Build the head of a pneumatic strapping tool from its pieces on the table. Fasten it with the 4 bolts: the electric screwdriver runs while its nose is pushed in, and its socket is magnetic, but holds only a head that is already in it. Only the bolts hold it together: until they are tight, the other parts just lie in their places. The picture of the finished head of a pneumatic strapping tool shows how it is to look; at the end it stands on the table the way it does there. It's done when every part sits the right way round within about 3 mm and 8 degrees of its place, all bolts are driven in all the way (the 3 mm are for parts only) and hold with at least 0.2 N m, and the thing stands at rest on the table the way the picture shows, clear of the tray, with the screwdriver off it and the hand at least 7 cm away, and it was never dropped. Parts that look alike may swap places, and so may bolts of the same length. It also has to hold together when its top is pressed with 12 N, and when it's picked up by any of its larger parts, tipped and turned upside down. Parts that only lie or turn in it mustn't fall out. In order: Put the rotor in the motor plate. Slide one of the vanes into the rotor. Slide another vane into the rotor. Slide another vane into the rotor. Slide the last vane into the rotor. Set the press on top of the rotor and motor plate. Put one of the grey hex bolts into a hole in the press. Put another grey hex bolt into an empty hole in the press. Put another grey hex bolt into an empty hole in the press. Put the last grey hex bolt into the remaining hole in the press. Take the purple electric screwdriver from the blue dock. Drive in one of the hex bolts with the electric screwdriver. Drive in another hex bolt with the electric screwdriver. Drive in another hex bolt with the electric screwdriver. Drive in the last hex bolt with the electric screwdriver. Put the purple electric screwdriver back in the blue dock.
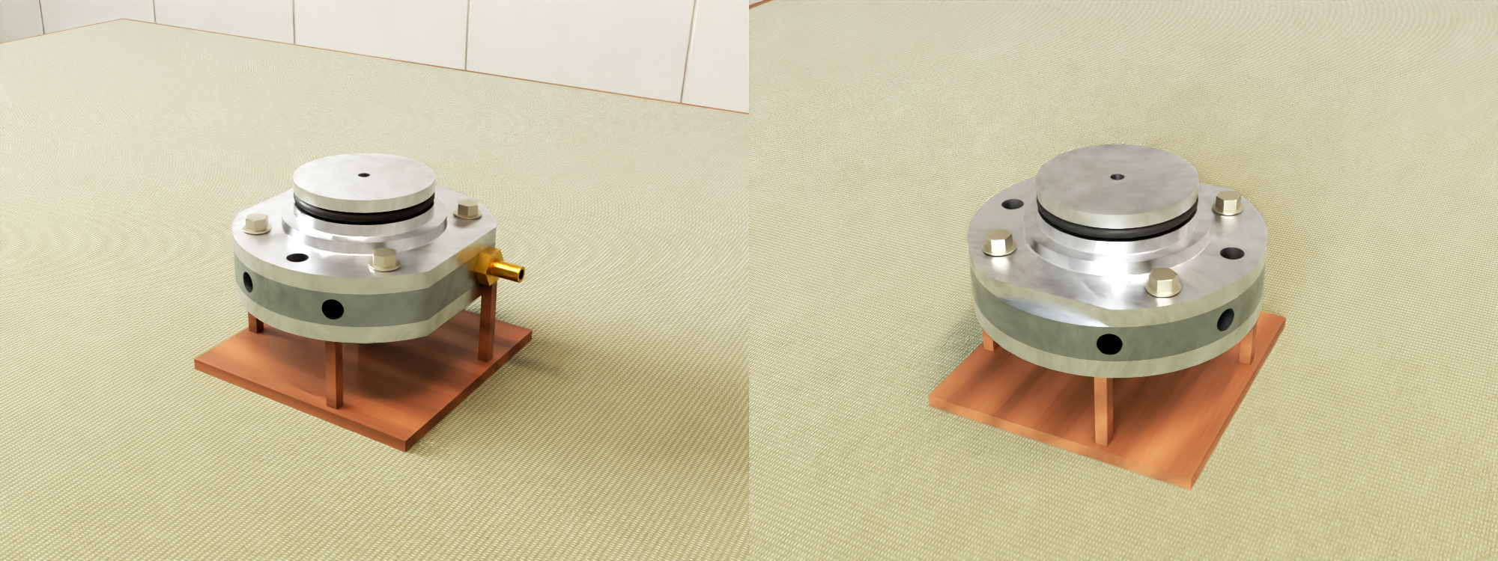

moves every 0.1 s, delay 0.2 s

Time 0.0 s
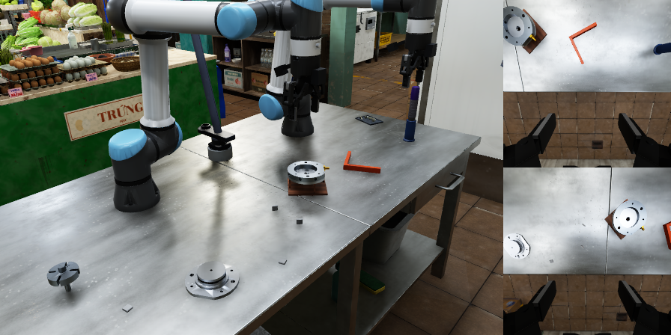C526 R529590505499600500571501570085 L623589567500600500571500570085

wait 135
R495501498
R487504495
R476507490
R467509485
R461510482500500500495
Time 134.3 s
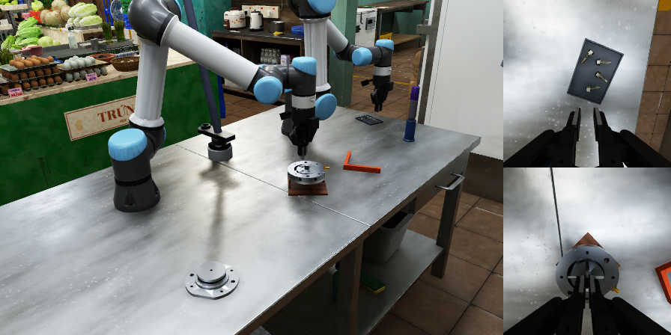C526 R535641559499600500575501566004 L641652705500600500571500570019

hold
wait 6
R499501501
R498507503501500499500
R495515506501500498500
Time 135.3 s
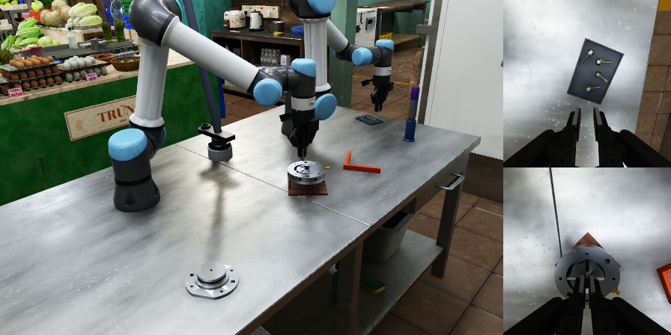C526 R534642560499600500575501566004 L641652705500600500571500570019

R494517506501500498500
R497510504
hold
hold
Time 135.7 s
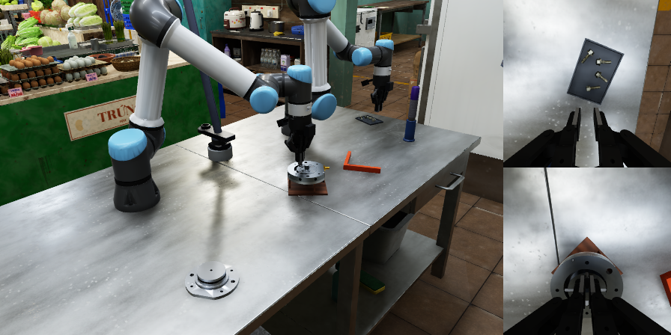C526 R533647562501600501575498566004 L641652705500600500571500570019

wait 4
R500501500
R500504500
R500506500499500501500
hold
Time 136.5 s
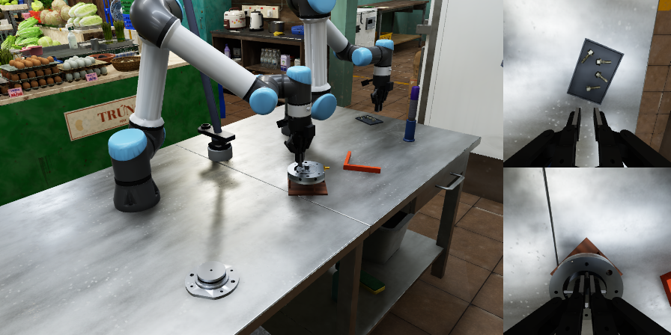C526 R533648562501600501575499566004 L641652705500600500571500570019

hold
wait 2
R500501500
R500503500501500499500
R500505500
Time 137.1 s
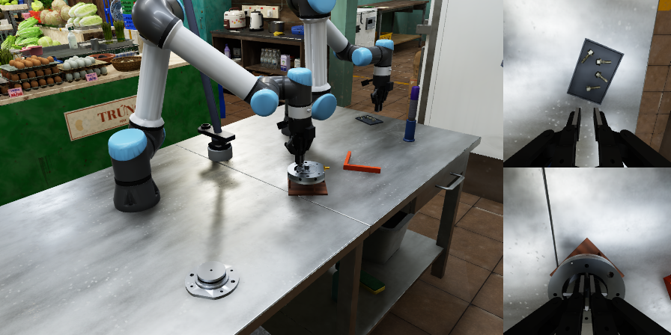C526 R533649562501600500575499566004 L641652705500600500571500570019

R500504500
R500502500
hold
hold
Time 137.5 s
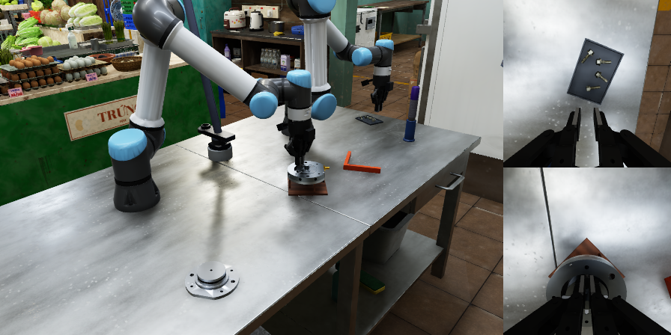C526 R533650562501600501575498566004 L641652705500600500571500570019

R500500500500500499514
R500500500500500500507
hold
hold
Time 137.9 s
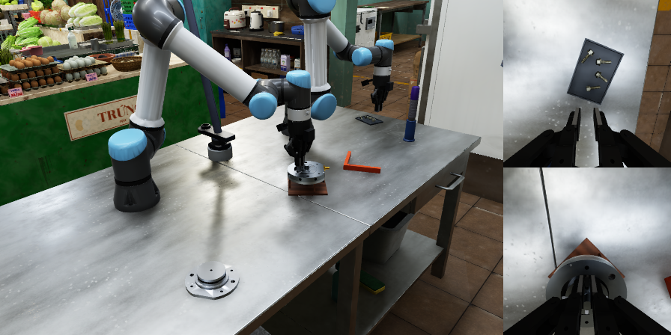C526 R533650561502600501575498566013 L641652705500600500571500570019

hold
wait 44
R499493500
R499485498500500500503
R496480491
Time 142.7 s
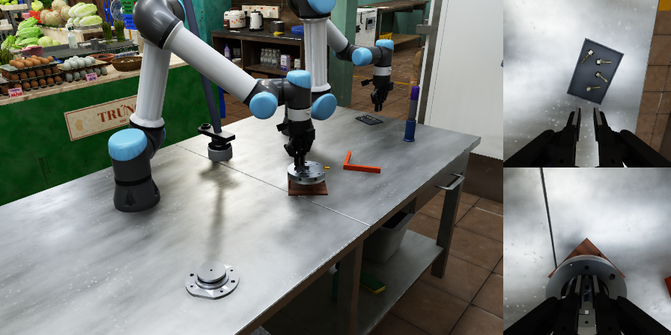C526 R532648561501600501575498566013 L641652705500600500571500570019

R490482482500500500507
R484489471
R479498463500500500505
R475502458
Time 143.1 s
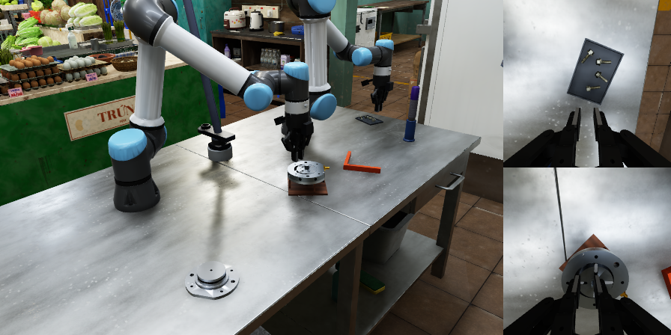C526 R529642554502600501575498566020 L641652705500600500571501570019

R474502457500500501507
R475501456
R477500456499500501507
R477501456
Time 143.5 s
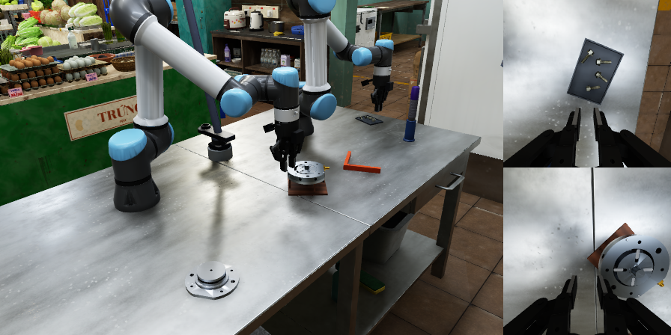C526 R518643535502600502575497566031 L641652705500600499571501570019

R474502454499501501507
R473501455
R473500456499500501507
R473501456
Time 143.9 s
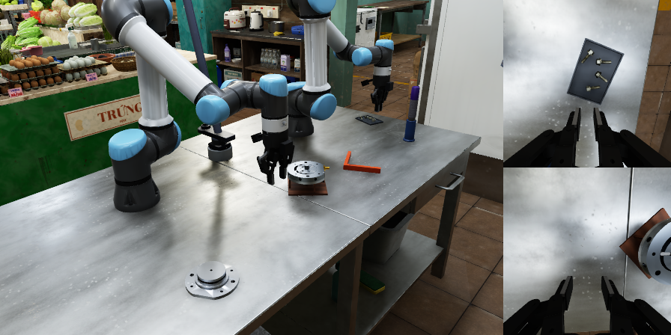C526 R508643516502600502575497566044 L641652705500600499571501570019

R473502455499500501508
R474502455
R475503456499500501506
R475503455
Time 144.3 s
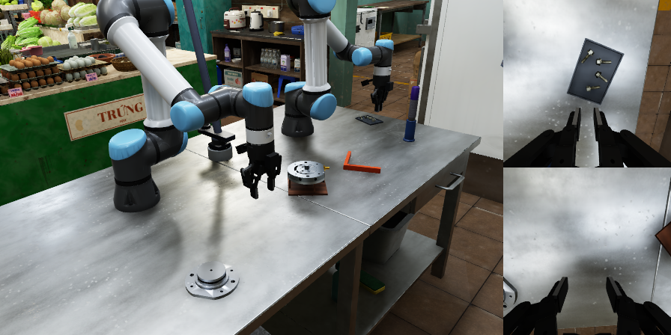C526 R497644496501600502575498566057 L641652705500600499571501570019

R474503454499500501507
R475502454
R474502454499500501506
R474502456
